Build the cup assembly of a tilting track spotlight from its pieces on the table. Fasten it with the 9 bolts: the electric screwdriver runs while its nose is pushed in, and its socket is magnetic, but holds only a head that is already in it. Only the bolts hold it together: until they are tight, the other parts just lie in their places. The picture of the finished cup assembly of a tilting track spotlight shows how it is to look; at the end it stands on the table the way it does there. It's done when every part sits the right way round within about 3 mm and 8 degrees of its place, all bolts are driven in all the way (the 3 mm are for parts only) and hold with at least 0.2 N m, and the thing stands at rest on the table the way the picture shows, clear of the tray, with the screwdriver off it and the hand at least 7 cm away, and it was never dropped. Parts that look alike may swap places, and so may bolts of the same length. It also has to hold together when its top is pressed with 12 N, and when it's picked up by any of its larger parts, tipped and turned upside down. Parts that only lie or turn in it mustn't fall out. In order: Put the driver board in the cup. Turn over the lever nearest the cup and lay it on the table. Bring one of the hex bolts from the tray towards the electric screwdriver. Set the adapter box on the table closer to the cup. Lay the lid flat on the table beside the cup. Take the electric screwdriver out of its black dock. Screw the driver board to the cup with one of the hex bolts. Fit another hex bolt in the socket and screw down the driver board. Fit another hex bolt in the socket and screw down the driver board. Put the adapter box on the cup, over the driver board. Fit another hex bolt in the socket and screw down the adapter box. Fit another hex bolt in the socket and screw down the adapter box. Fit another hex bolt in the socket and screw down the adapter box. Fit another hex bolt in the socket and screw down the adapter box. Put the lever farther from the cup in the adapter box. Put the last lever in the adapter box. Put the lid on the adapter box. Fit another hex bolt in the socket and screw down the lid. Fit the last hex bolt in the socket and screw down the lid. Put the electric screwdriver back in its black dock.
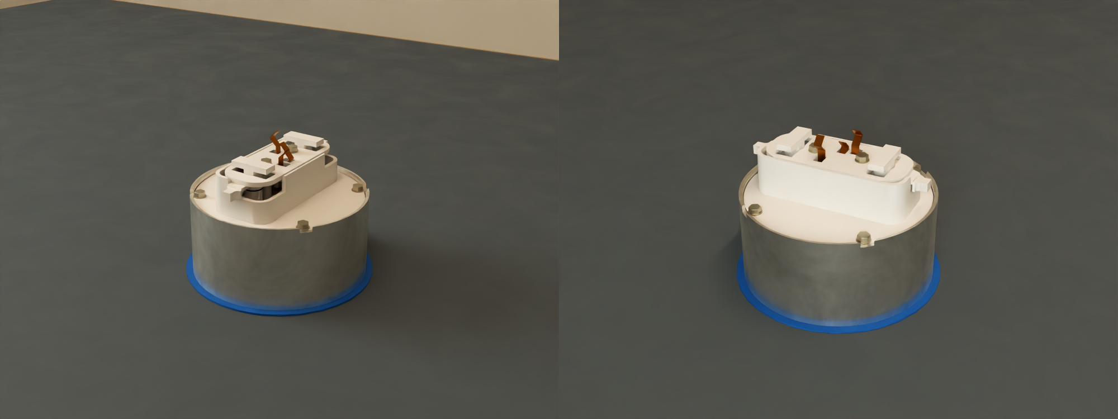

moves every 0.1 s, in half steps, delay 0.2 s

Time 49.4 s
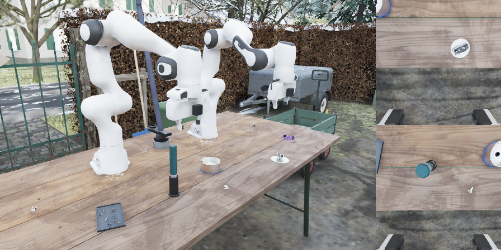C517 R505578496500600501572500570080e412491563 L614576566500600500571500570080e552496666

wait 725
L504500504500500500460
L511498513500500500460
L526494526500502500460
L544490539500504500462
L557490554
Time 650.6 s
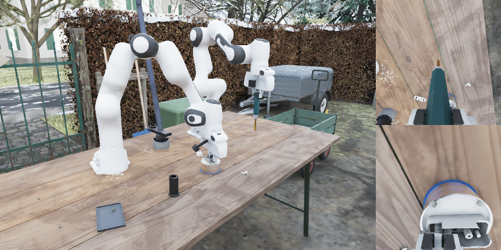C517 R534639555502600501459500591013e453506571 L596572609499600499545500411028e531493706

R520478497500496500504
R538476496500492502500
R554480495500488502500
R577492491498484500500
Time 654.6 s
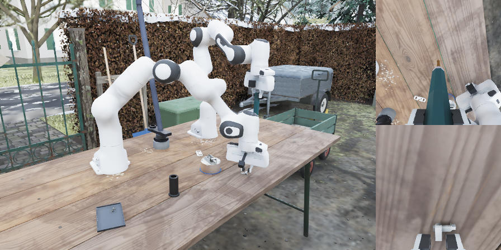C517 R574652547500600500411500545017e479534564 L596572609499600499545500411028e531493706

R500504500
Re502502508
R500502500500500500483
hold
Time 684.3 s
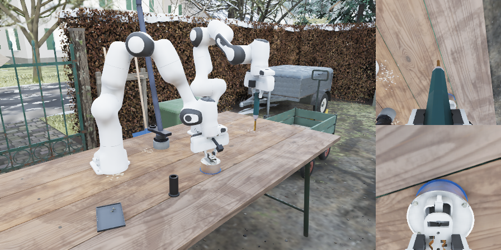C517 R531638560507600503410508457028e450504564 L596572609499600499545500411028e531493706

R498504500
hold
hold
hold
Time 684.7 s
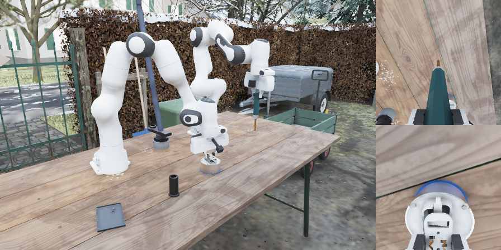C517 R531639560507600503410508457028e451504564 L596572609499600499545500411028e531493706

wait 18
R502502502
R504502502500498500500
R504502502
R504500502500498500500
hold
R504500502500500502500
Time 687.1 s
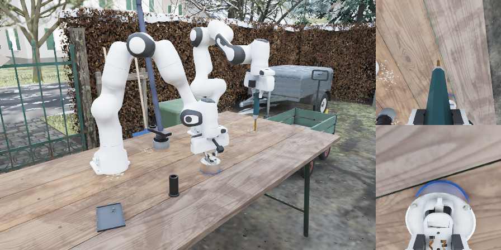C517 R531639560507600503411508456028e451504564 L596572609499600499545500411028e531493706

R504502502500500504500
R504502502498500506500
R504502502496500508500
R502504502493500510500
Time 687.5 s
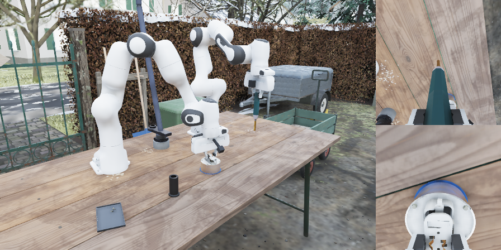C517 R531639560503600502410504456028e452504565 L596572609499600499545500411028e531493706

R502504500496500508500
hold
hold
R502502500500500500500
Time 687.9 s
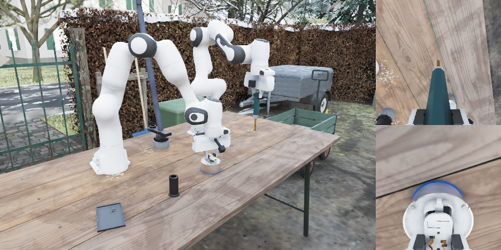C517 R531639560497600499410497456028e453505566 L596572609499600499545500411028e531493706

hold
hold
hold
hold
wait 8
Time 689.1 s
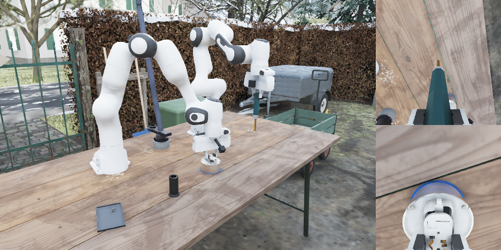C517 R531639560497600499410497456028e453505566 L596572609499600499545500411028e531493706

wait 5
R500500500500500500514
R500500500500500500507
hold
hold
hold
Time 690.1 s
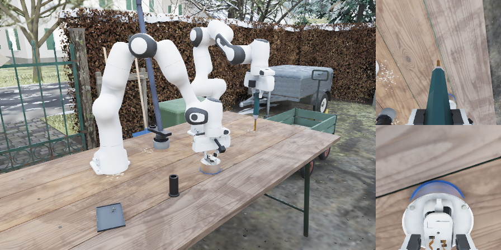C517 R531639561497600499410497456035e453505566 L596572609499600499545500411028e531493706

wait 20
R498496500500500498500
R498492500500500496500
R498490500502500496500
hold
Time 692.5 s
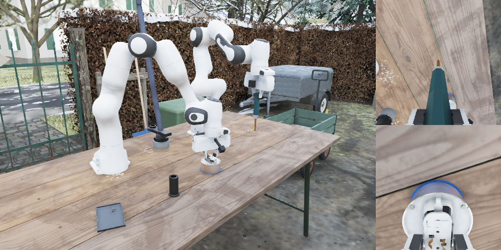C517 R531638560499600499410498456035e452504566 L596572609499600499545500411028e531493706

R498498500
hold
R500500500500500500488
hold
hold
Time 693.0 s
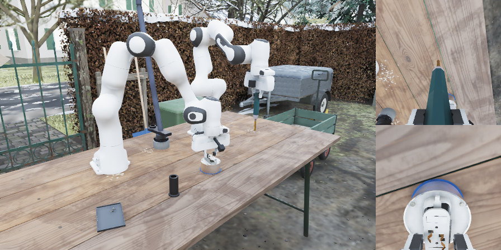C517 R531638560499600500410499456035e451504565 L596572609499600499545500411028e531493706

hold
hold
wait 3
R500504502
hold
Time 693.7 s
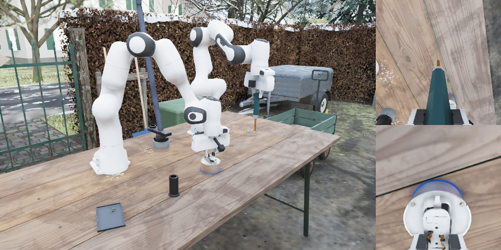C517 R531638560499600500410499456023e451504565 L596572609499600499545500411028e531493706

R502504502
R502504500
hold
hold
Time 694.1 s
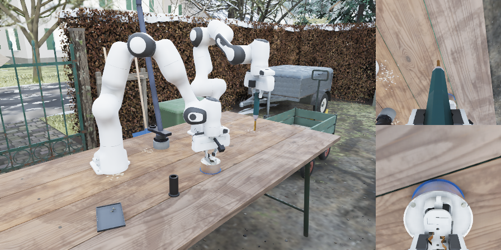C517 R531639561499600500410499456023e452504566 L596572609499600499545500411028e531493706

R500502500
hold
hold
hold
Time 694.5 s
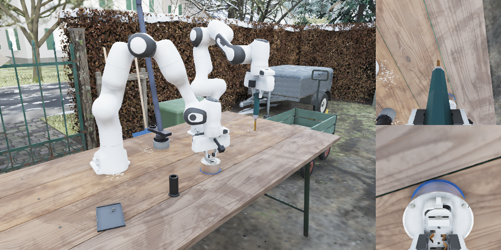C517 R531639561499600500410499456023e452505566 L596572609499600499545500411028e531493706

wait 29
R500496500 L496496494
R500492500 L491496485500498500500
R496478496500504498500 L478492473500494500500
R491464489500510500488 L465488458500490500500
R481450479500518500500 L453482443500490500500
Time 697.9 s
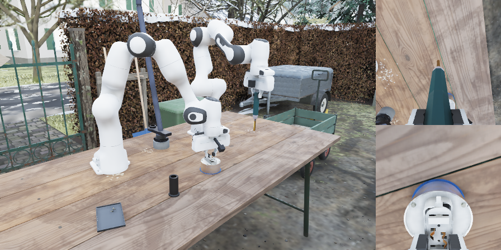C517 R531637560500600500410500457023e450504565 L594572606499600499547500412028e531493705

R466444470500530500500 L444482432500488500500
R451444457500542500500 L438480428498486500500
R439446444500552500500 L434480432498484500500
R430452432500560502500 L430480436500484500500
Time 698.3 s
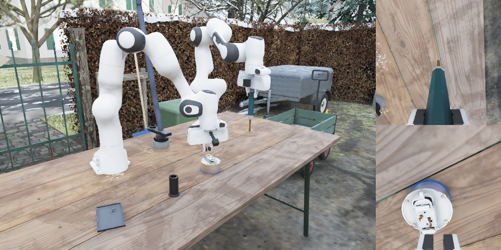C517 R524626554500600500403500477011e438497563 L582568592499600499555500417028e532492698

R426460425500562502500 L422478435500484500500
R423468423502564502500 L420478435500484500500
R422472425500564502500 L422478437500484500500
R422476425500566502500 L421480443500486500500
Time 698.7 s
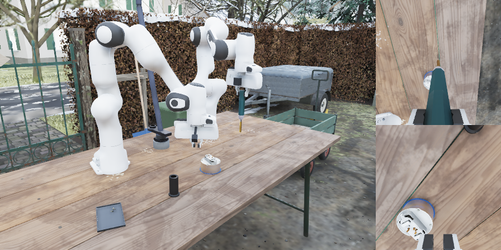C517 R509617539500600500403500523011e420492559 L566564578500600499566500425028e533491691

R424484425500566502500 L423480449498486500500
R420494427500566502500 L432484460498488502500
R418500429500566502500e448502501 L446490471500490502500
R416506429500566500500 L467494482500494500500
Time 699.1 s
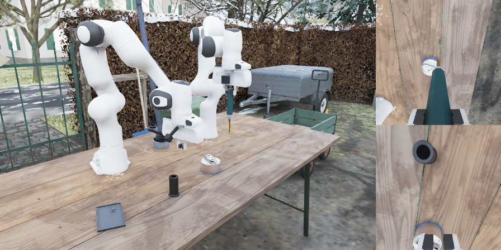C517 R492613523500600501425499566011e405491558 L550560567500600499574500432028e533491685

R418512429500566500500 L486496493
R422520429498566502500
R424528429498566502500
R424532429500564502500
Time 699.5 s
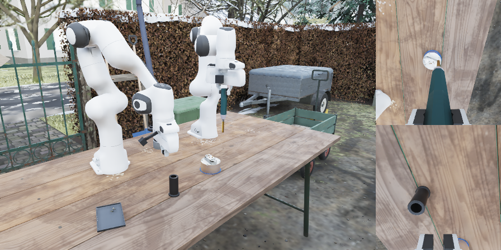C517 R475615508501600501466499594011e399492559 L545560564500600499575500434028e533491683

R424534429500562502500
R428538427498562502500
R428546429498562502500
R426552433500560502500
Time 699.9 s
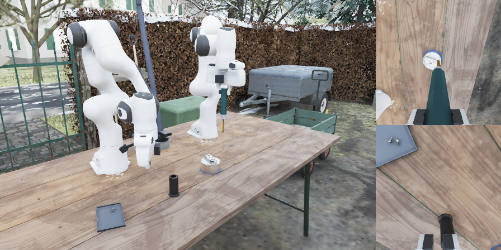C517 R459623493500600501513499599011e404492555 L545560564500600499575500434028e533491683

R424556437500558500500
R428556437498556500500
R432558440498554502500 L500498500500498500500
R441560446498548502500
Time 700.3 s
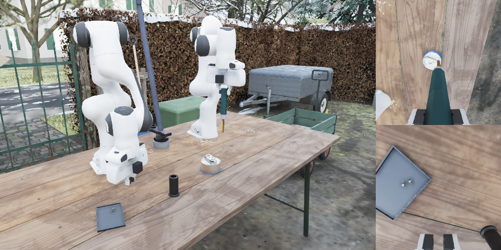C517 R444634479501600502554498584011e416494545 L545560564500600499575500434028e533491683

R453566457498540502500
R468562468498528502500
R481554479498516502500
R493540488498508502500
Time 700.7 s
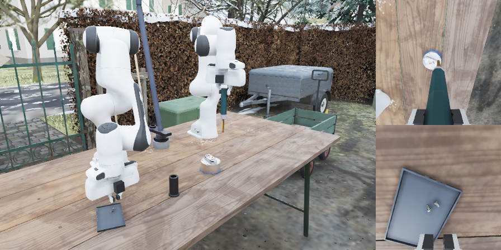C517 R434647470501600501577499564011e429502530 L545560564500600499576499435028e533491683

R496528498
R498514500
R500506500
hold
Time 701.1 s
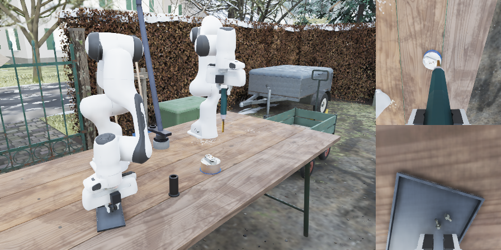C517 R432653468500600500579500561011e432506524 L545560564500600499576500435028e533491683

hold
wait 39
R500504502
R500506502
R500508502
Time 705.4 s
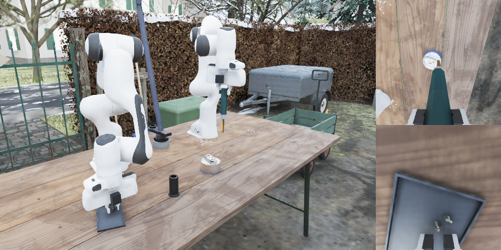C517 R433653468500600500579500561011e432507524 L545560564500600499576500435028e533491683

R500506502
R498506502
R498504500
R500504500
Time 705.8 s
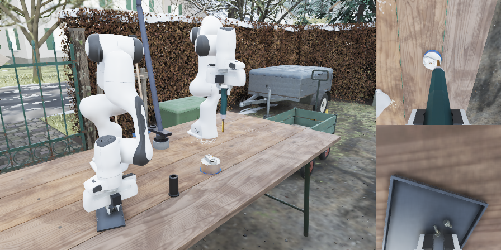C517 R432655469500600500579500561011e432507522 L545560564500600499576500435028e533491683

R500502500
hold
hold
hold
hold
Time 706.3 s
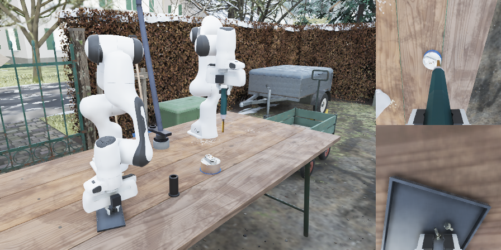C517 R432655469500600500579500561011e432508522 L545560564500600499576500435028e533491683

hold
R500500500500500500496
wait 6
R498500496
R496500494
